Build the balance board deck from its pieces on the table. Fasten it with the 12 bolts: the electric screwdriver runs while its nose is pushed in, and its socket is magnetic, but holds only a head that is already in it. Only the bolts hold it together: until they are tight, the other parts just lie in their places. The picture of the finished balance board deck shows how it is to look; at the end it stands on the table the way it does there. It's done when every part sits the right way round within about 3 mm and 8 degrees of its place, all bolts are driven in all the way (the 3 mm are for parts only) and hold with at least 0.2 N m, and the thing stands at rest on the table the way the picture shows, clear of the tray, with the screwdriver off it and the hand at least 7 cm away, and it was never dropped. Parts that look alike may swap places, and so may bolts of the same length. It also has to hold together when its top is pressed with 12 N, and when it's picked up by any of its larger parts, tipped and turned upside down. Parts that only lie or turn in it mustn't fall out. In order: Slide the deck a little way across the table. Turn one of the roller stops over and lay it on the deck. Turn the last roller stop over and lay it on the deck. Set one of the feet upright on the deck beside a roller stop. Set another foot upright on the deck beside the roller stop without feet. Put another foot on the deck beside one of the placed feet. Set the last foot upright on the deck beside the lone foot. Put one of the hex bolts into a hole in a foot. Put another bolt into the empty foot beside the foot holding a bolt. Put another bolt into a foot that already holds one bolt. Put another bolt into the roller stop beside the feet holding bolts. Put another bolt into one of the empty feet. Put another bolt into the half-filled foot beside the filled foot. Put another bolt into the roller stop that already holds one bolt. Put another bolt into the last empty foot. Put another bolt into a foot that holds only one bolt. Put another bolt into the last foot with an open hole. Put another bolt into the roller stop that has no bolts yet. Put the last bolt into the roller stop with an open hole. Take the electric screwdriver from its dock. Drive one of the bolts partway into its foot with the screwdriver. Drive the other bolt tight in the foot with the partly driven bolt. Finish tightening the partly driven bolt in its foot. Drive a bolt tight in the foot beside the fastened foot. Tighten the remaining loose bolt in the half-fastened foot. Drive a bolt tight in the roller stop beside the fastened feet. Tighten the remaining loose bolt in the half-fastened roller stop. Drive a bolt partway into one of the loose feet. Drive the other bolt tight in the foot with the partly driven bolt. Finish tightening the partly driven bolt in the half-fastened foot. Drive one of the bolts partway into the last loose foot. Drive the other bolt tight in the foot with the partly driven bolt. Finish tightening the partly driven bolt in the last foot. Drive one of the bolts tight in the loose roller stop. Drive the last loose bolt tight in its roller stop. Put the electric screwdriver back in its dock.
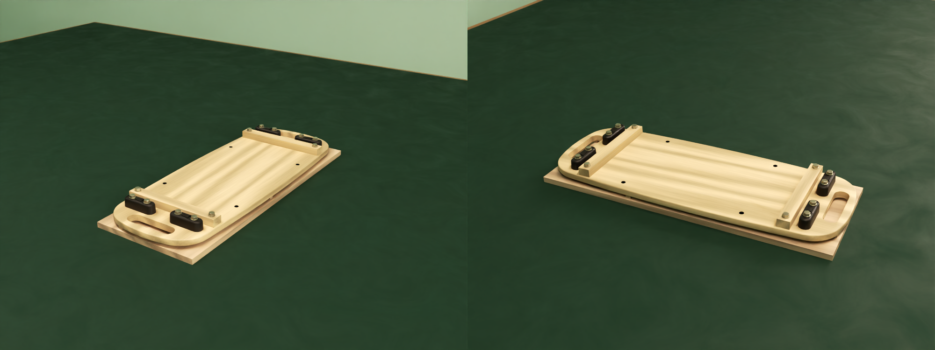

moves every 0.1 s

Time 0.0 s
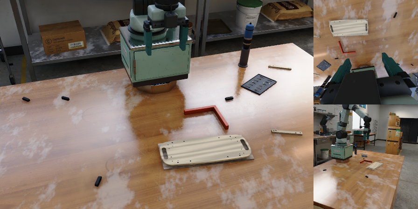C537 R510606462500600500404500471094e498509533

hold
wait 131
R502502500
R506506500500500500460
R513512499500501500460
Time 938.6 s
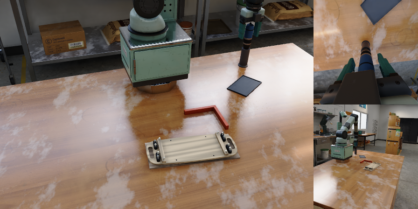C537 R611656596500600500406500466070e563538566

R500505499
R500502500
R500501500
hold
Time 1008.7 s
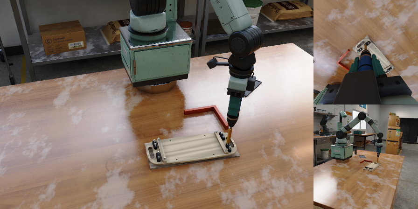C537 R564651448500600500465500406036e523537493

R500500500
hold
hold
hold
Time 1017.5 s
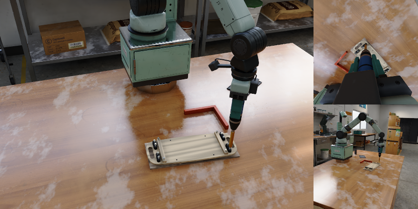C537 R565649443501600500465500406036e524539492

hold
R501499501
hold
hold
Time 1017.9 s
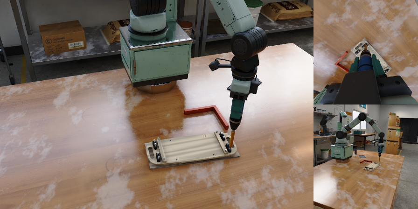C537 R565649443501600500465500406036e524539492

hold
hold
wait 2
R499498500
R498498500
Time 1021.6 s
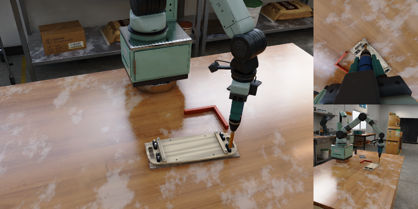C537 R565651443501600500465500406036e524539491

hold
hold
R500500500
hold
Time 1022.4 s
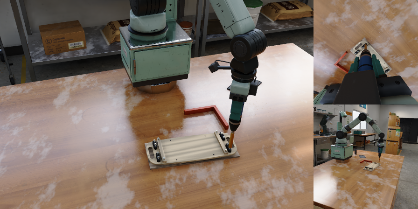C537 R565651443501600500465500406036e524539491

hold
hold
hold
hold
hold
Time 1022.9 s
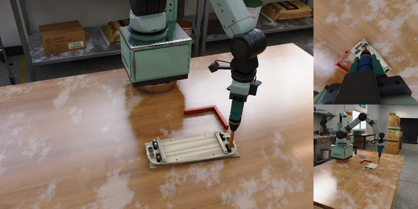C537 R565651443501600500465500406036e524539491

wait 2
R500501500
R500502500
R500503500
hold
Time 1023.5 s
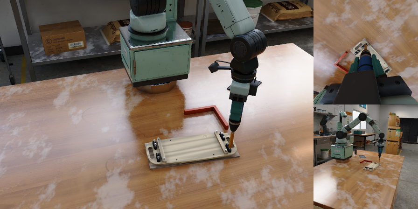C537 R565651443501600500465501406036e524539491

hold
R500503500
hold
hold
hold
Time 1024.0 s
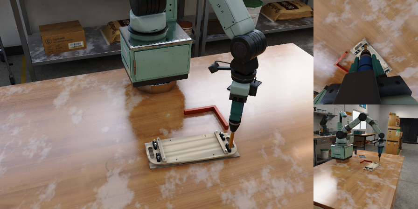C537 R565651443501600500465501406036e524540491

R500503500
hold
hold
R500503500
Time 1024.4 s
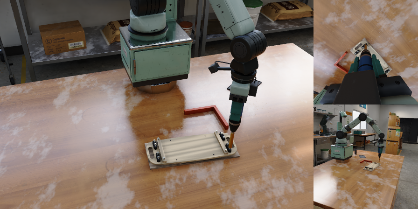C537 R565651443501600500465501406036e524540491

hold
hold
hold
hold
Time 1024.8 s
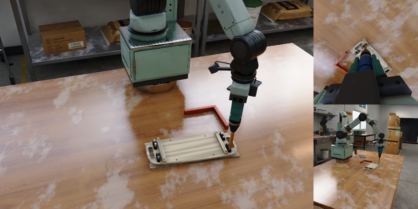C537 R565652443501600500465501406036e524540491

hold
hold
hold
R500503500
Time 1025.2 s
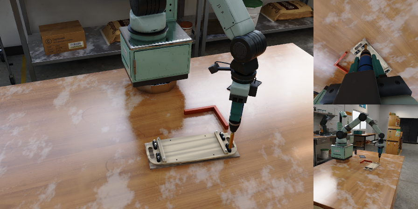C537 R565652443501600500465501406036e524540491

R500504500
R500504500
R500504500
hold
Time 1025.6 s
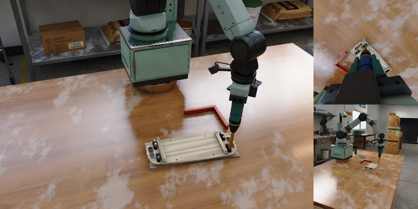C537 R565652443501600500465501406036e524540491

hold
R500504500
hold
R500504500
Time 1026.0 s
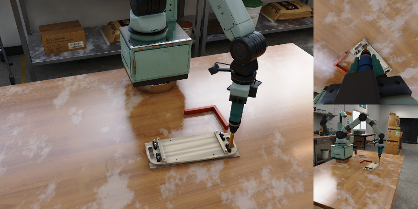C537 R565652443501600500465501406036e524540491

hold
R500504500
hold
R500504500
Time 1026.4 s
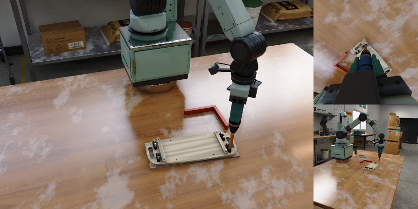C537 R565653443501600500465501406036e524540491

hold
R500504500
hold
R500504500
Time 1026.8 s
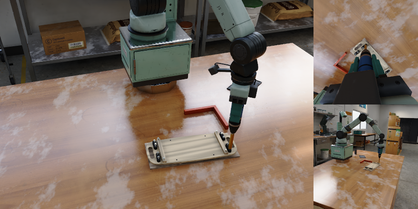C537 R565653443501600500465501406036e525541491

hold
R500504500
hold
R500504500
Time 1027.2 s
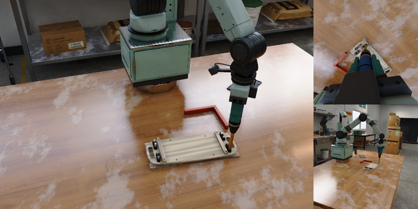C537 R565653443501600500465501406036e525541490

hold
R500504500
hold
R500504500
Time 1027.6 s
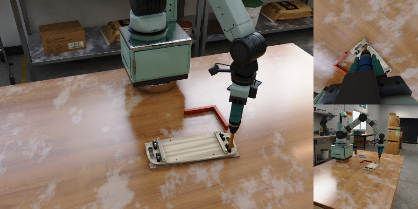C537 R565653443501600500465501406036e525541490

hold
R500504500
hold
R500505500
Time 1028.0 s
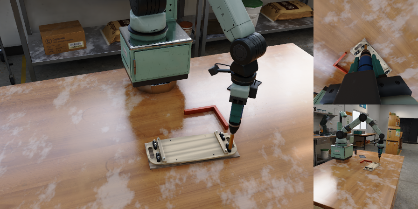C537 R565653443501600500466500406036e525541490

hold
R500504500
hold
hold
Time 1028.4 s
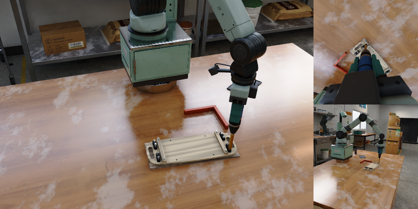C537 R565653443501600500465501406036e525541490

hold
hold
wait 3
R499502500
R500500501499500500500
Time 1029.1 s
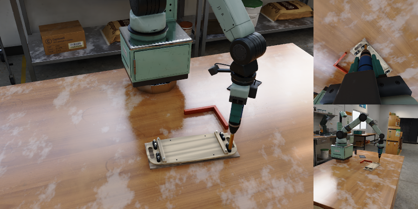C537 R565653443501600500465501406036e525541490

R503498505496500502500
R508499510492500505500
R511501514489500508500
R512502515488500509500
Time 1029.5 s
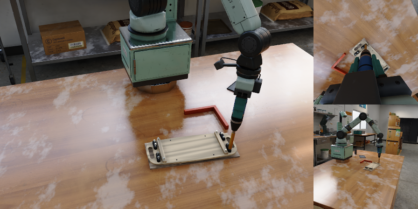C537 R568653447492599488466485407036e532538497

R512503515487500509500
R512504515487500509500
R512505515488500509500
R511505514489500508500
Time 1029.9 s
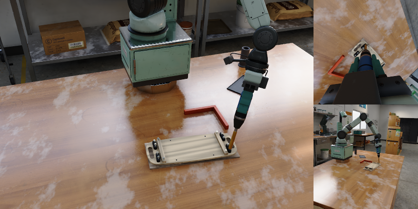C537 R573654453478593469470464412036e548538511

R508502510493500505500
R503497504
R498491497503500498500
R495486494506500496500
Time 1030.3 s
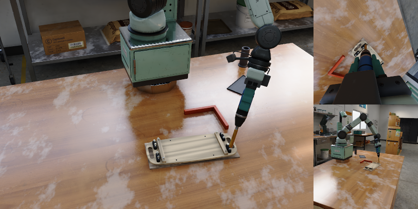C537 R573653454477592468470462412036e552539515

R495488494506500495500
R496492495505500496500
R497496496506500496500
R496494493508500494500
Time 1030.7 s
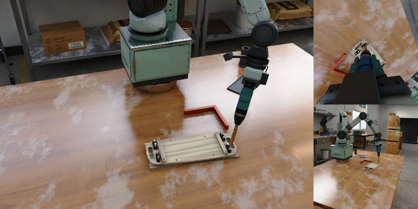C537 R572650452483596477468472409036e544536509

R493494491511500492500
R492495490513500490500
R493495489512500490500
R493496490510500492500
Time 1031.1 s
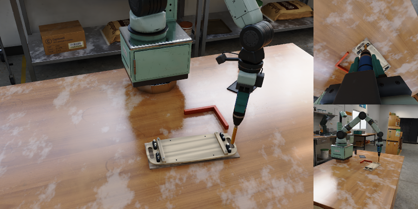C537 R569648448496600493466493406036e531536499

R496497494508500494500
R497499496505500496500
R499499498
hold
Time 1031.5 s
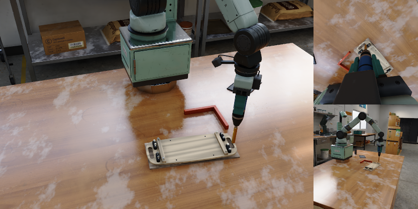C537 R568648447501600500465500406036e526537494

hold
hold
hold
hold
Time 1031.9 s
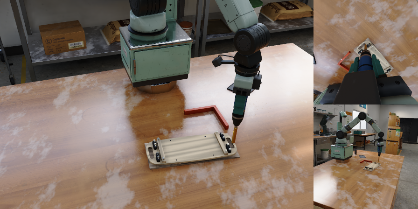C537 R568648447501600500465500406036e526537495

hold
hold
hold
hold
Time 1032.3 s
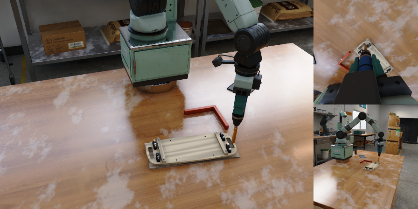C537 R568648447501600500465500406036e526537495

hold
hold
hold
hold
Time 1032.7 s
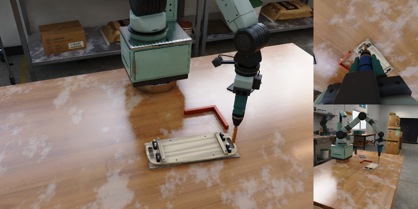C537 R568648447501600500465500406036e526537495

R497500500
R494502501
R491502502
R490502502
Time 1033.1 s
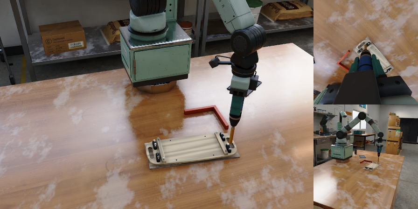C537 R565649447501600499465500406036e525536495

R492501501
hold
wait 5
R501499500
hold
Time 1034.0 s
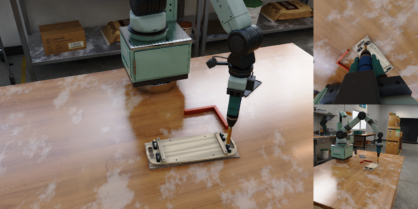C537 R564650448501600500465500406036e524536495

R501499500
hold
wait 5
R500500500
hold
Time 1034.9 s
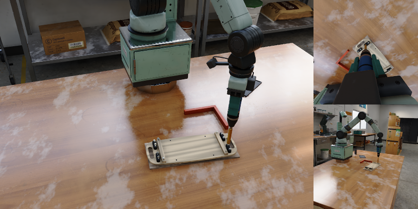C537 R564650448501600500465500406036e524536494

R500501500
hold
R500501500
hold
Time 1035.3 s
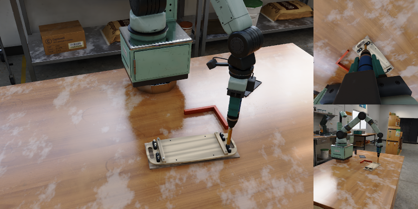C537 R564651448501600500465500406036e524537494

R500500500
R500500500
R500501500
hold
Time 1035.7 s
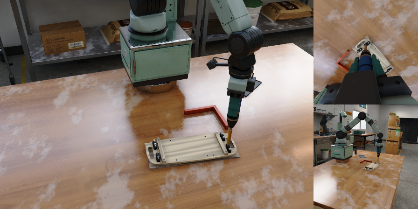C537 R564651448501600500465500406036e524537494

hold
hold
hold
hold
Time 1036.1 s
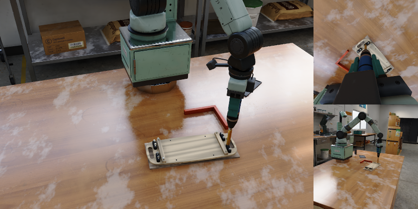C537 R564651448501600500465500406036e525537494

hold
hold
hold
R500501500
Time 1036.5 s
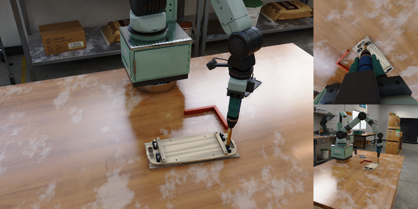C537 R564651448501600500465500406036e525537494

R500503500
R500505500
hold
hold
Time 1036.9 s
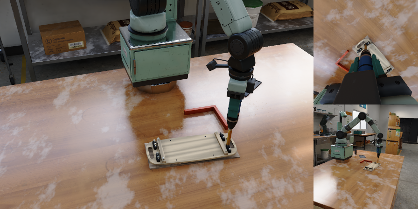C537 R564652448501600500465500406036e525537494

R500503500
R500504500
R500505500
hold
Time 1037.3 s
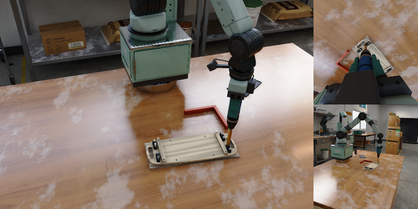C537 R564652448500600500465500406036e525538494

hold
hold
R500504500
hold
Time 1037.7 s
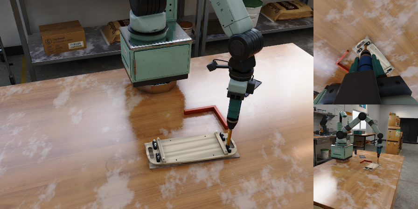C537 R564652447500600500465500406036e525538493

hold
R499504501
hold
R500504500
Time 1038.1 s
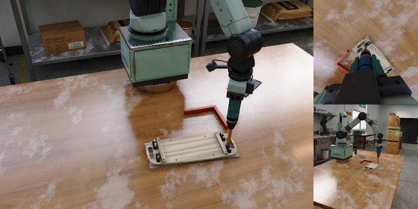C537 R564653448501600500465500406036e525538493

hold
R500504500
hold
R499504500
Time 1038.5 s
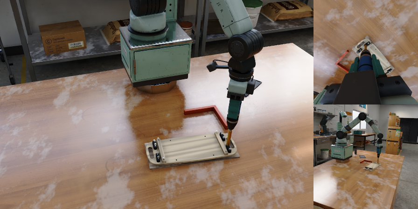C537 R564653447500600500465500406036e525538493

hold
R500504501
hold
hold
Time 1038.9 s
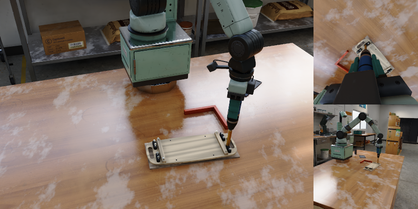C537 R564653448500600499465499406036e526538493

R499504500
hold
R500505500
hold
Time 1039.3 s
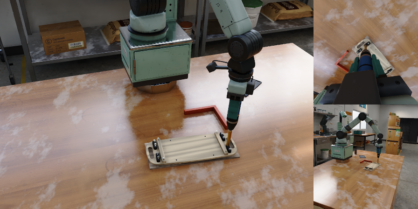C537 R564653447500600500466500406036e525538493

hold
hold
hold
hold
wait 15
